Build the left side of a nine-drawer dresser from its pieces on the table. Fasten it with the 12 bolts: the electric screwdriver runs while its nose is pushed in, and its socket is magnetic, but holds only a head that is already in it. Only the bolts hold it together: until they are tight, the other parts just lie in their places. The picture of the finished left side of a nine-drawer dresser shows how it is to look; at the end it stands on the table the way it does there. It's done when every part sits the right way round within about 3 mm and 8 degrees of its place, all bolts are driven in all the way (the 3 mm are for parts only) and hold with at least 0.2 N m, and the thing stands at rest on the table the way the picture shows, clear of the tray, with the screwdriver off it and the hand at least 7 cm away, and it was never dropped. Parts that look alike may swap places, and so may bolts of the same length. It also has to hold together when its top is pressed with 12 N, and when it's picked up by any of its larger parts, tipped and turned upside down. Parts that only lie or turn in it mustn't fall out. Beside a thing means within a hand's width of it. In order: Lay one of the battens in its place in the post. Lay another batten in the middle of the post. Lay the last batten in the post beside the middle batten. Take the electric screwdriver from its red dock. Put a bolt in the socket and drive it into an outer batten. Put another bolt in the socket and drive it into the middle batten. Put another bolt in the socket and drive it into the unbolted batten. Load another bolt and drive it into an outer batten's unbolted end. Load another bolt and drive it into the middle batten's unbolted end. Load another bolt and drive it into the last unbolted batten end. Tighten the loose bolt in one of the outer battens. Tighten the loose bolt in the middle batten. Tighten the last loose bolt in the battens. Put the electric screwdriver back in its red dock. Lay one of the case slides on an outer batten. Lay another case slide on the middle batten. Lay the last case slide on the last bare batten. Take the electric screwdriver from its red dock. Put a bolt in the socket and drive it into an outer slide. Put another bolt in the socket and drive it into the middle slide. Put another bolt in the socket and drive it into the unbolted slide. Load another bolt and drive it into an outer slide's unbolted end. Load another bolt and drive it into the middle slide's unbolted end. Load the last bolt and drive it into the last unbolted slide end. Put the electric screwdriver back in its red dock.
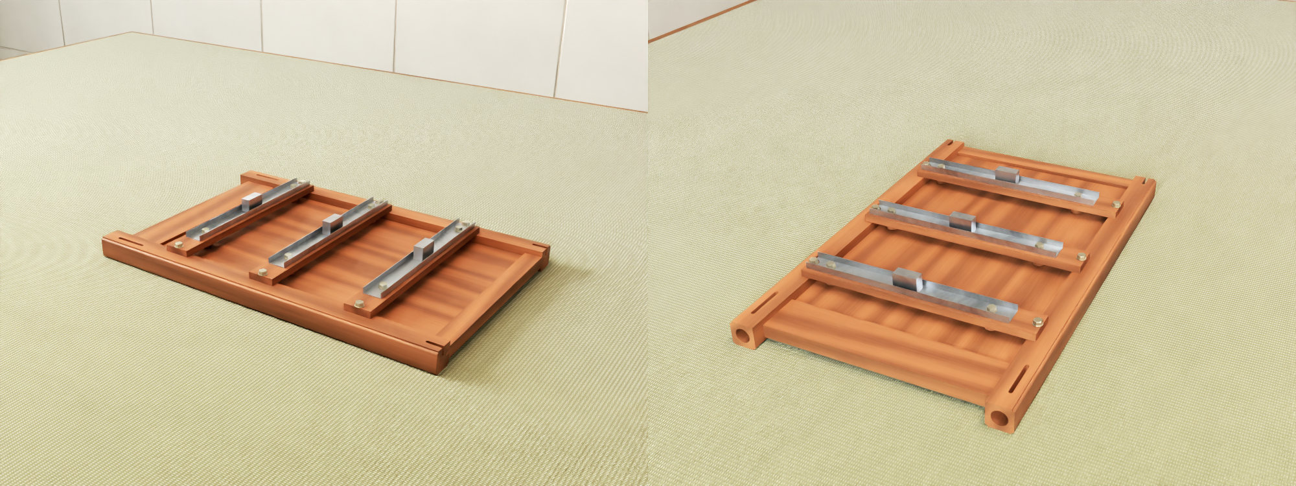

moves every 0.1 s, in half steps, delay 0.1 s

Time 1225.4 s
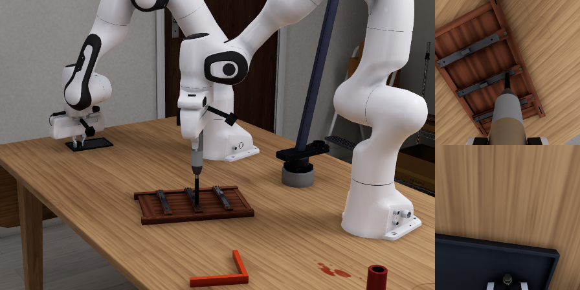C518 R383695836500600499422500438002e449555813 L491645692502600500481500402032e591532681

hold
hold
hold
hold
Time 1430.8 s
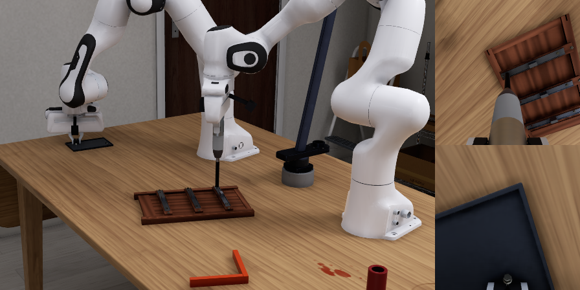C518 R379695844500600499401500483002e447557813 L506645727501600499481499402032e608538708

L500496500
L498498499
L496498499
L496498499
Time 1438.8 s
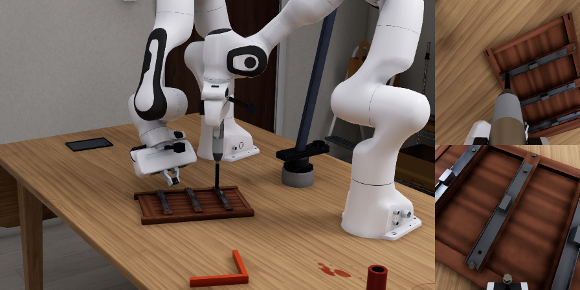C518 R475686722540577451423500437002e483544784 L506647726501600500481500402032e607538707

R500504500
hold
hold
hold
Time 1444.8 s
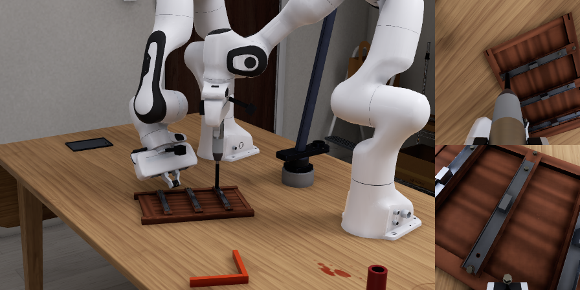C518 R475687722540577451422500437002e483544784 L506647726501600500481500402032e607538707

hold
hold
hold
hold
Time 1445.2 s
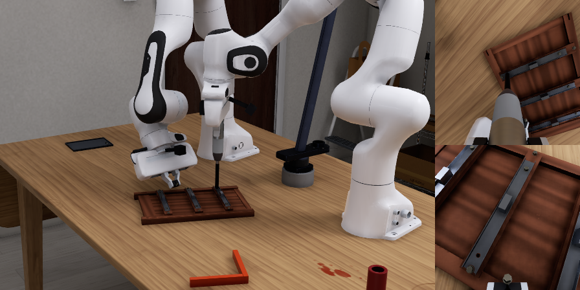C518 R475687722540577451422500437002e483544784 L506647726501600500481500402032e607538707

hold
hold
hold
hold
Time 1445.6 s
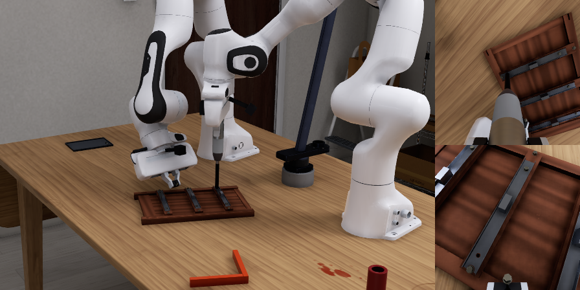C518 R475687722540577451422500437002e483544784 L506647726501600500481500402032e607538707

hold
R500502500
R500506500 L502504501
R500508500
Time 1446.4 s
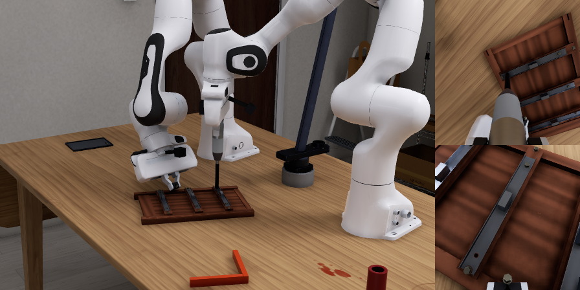C518 R475689722540577451422500437002e482545783 L506647726501600500481500402032e607538707

R500502500
R500502500 L502502499
R502502501
R502502501 L500500500
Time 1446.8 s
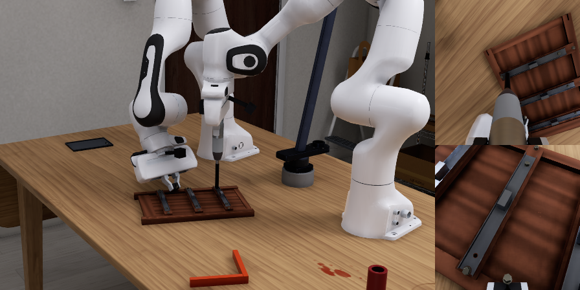C518 R475689722540577451422500437002e482546782 L506647726501600500481500402032e607538707

R500502500
R500504500
R500506500 L500498500
hold
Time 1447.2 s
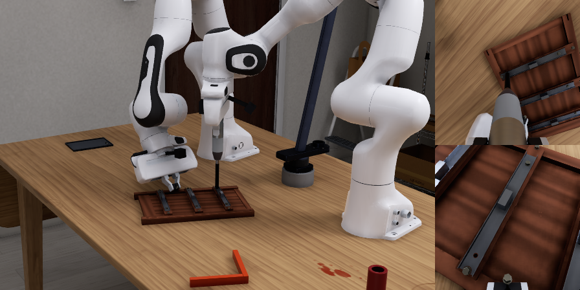C518 R475689722540577451423500437002e481546782 L505647726501600500481500402032e607538707

R500508500 L498494499
L498490499
L500486500
L499484502
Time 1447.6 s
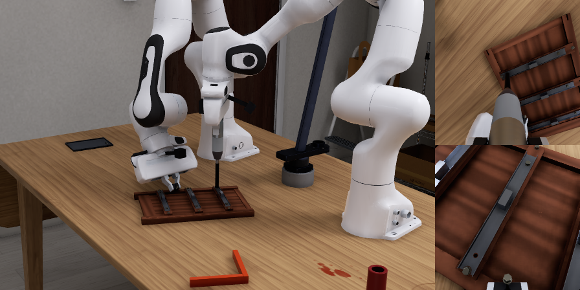C518 R475689722540577451423500437002e481546782 L505646726502600500481500402032e608538707

L499478502
L499474502
R500506500 L499476502
R501500498 L498482499
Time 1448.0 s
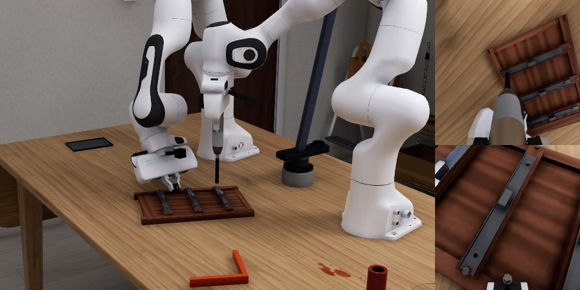C518 R475689722540577451423500437002e481546782 L505641726501600500481500402032e611538708

R495490494499500498500 L493486496
R489476488495502496500 L486484492500496500500
R479464481492502493500 L476478482500490500500
R471460472486502490500 L464472475500486500500e480500503
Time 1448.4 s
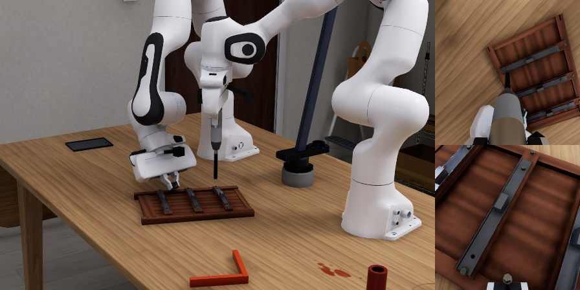C518 R474686720541575449422500438002e482544785 L503638725502600500483500401032e610538707

R458460460479502485500 L448464466500482500500
R450464452474504482500 L437462460500478500500
R443472447473504479500 L428468454502476501500e444496483
R439478444471504479500 L425476450502476501500
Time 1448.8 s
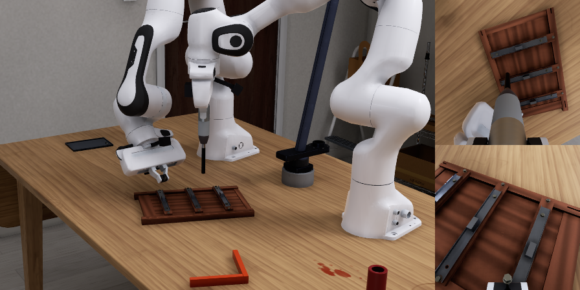C518 R464678711547562438421499439002e476546786 L492631717502600500498500400032e601537706

R436480443469506478500 L423480450502474501500
R436480443469506478500 L423482452499474502500e437510496
R435478445469506478500 L423480452499474502500
R441476445471504479500 L426478453499472502500
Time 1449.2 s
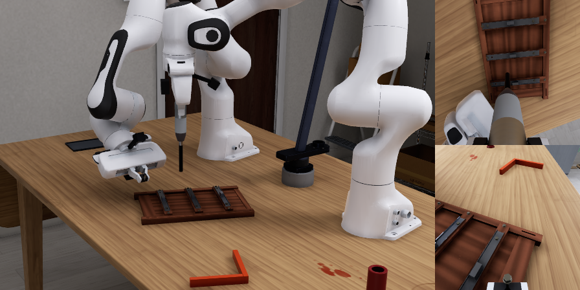C518 R451674699553539425419499442002e465554783 L475627707502600500517500401032e587539704

R453480448476504482500 L426472449501472502500
R469484451481504486500 L425470450502474501500
R483488459486504490500 L423470450500474500500
R493492469490502493500 L426474453500474500500
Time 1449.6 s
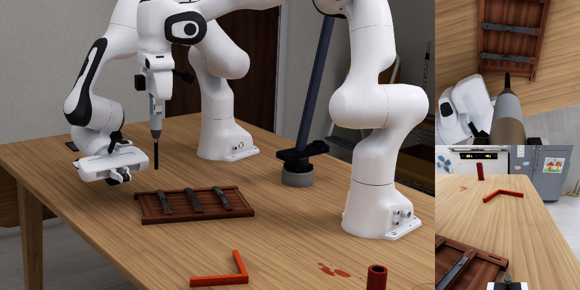C518 R442670688555521419418500443002e458561781 L459621696502600501537501407032e574546708

R500496479 L432478457499476502500
R503500489 L441482461499478502500
R506500495 L454488472500484500500
L468494480502490501500
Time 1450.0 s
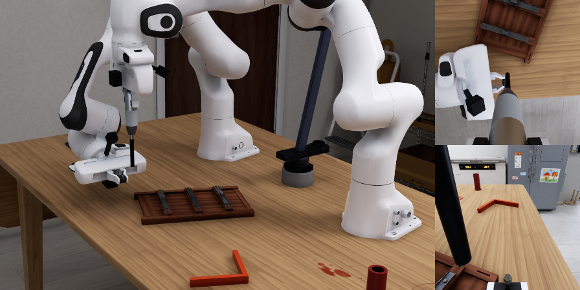C518 R442669684555517418417500444002e457562780 L445616687502600501552500415032e561554708

L483500489501494502500
L493502494
hold
hold
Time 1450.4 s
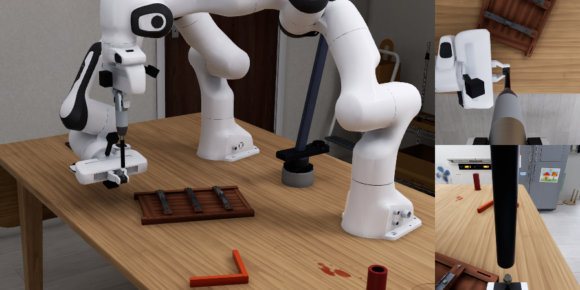C518 R442669685555517418417500444002e457562780 L442617685501600502555501417032e559555708

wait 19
L500500500
L500504500
L501510498
L502514499
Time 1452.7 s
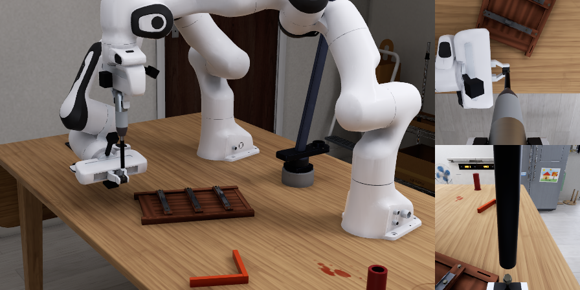C518 R442669685555517418417500444002e457562780 L442618685501600502555501417032e559555708

L502514499
L502510499
L501508498
L501506498
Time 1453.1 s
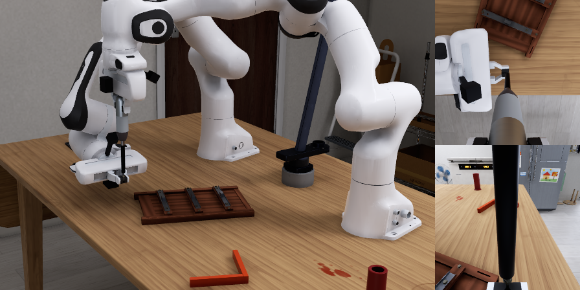C518 R442669685555517418417500444002e457562780 L443621685501600502555501417032e559556709

L501506498
L500504500
L500502500
hold
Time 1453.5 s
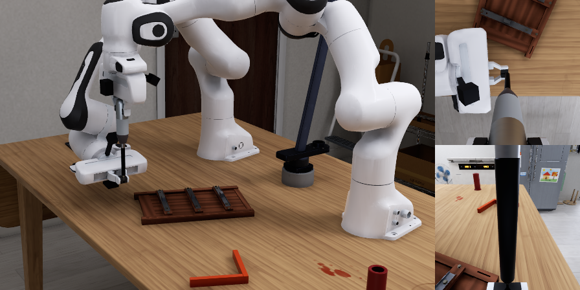C518 R442669685555517418417500444002e457562780 L443622685501600501555501417032e559556709

L500500500500514500500
L500500500500532500500
L500500500500558500500
L500500500500580500500
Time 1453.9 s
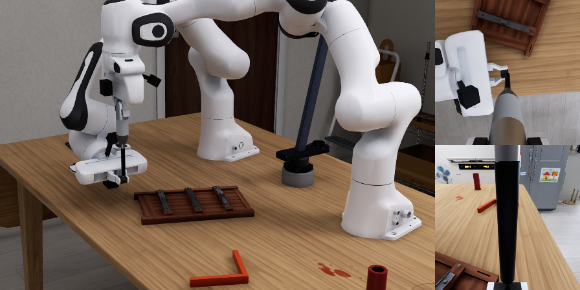C518 R442669685555517418417500444002e457563780 L443622685501600501540501409032e559555708

L500500500500596500500e503484476
L500500500500604500500
L501500498500606500500
L500498500500606500500
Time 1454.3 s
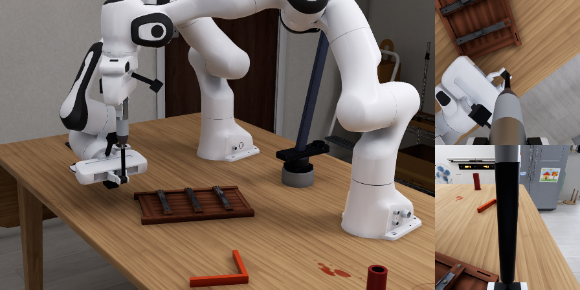C518 R442669685555517418417500444002e457562780 L443622684501600500468500405032e560552703

L500498500500590500500e503488476
R500500500 L500498500500570500500
L500498500502542501500
hold
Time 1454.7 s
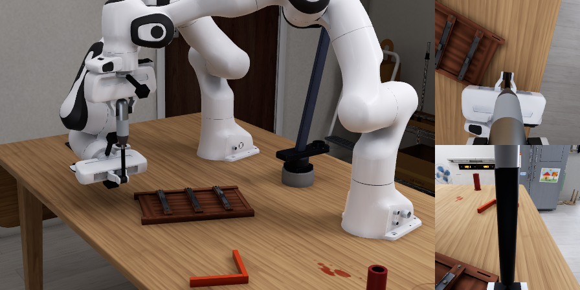C518 R442669684555517418417500444001e457562780 L443623684500600499419500442032e560550699

hold
hold
hold
hold
hold
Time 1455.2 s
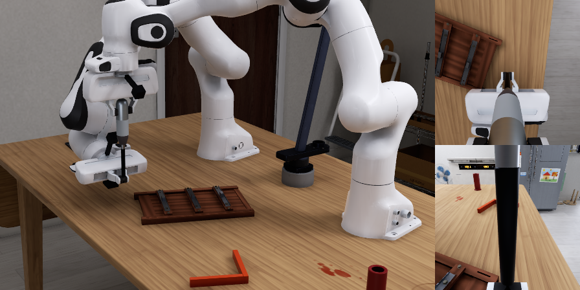C518 R442669685555517418417500444002e457562780 L443622684500600499417500444032e560550699

hold
hold
L500498500502502501500
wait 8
R501500498500500500515
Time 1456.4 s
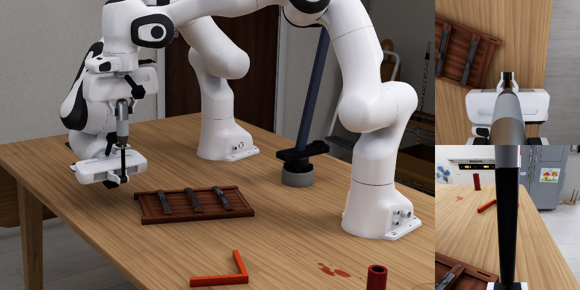C518 R442669685555517418417500444002e457562780 L443623684500600499417500444032e560550699

R501500498500500500513
hold
hold
L500496500
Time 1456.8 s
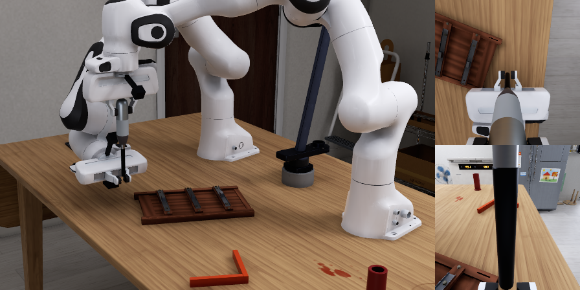C518 R443669684555517418417500444015e457562780 L443622684500600500417500444032e560550699

L500492500
L500488500498500499500
L501480498
L498476499
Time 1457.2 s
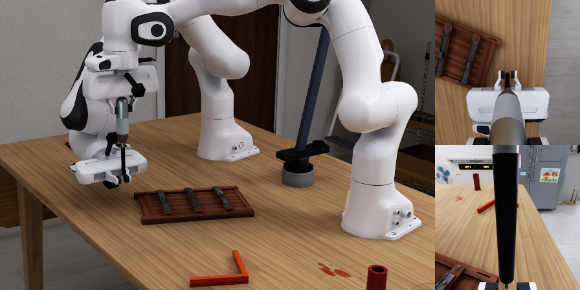C518 R443669684555517418417500444015e457562780 L443620684501600499417500445032e560550699

L498478499
L500486500
L500492500
hold
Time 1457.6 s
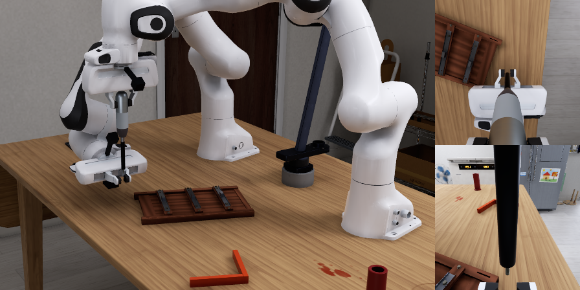C518 R443669684555517418417500444015e457562780 L443617684500600499417500444032e561549699

hold
hold
hold
hold
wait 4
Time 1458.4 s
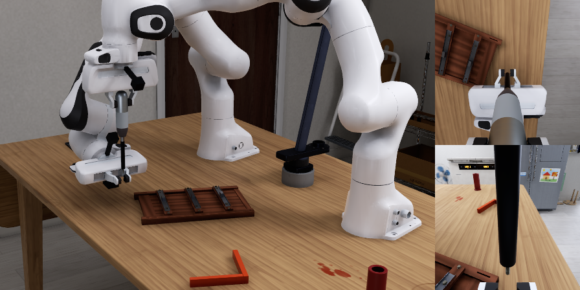C518 R443669684555517418417500444015e457562780 L442617684500600499417500444032e561549699

hold
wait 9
R499500502 L502498501
R497500503 L507500504500496500500
R494500505 L512502510500494500500
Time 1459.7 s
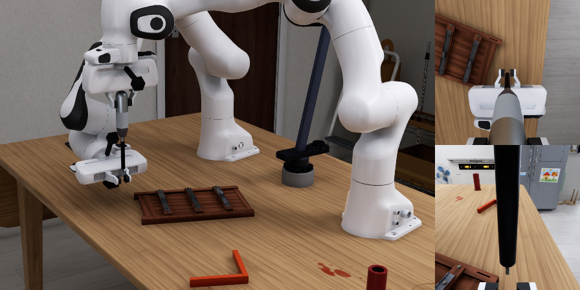C518 R442669685555517418417500444015e457562780 L443617684500600499417500444032e561549699

R492498514499500502500 L523506520500490500500
R486496527498498506500 L533510529500484500500
R481496544498496514500 L542514540500478500500
R478498558498494522500 L551516545500474500500e543474496
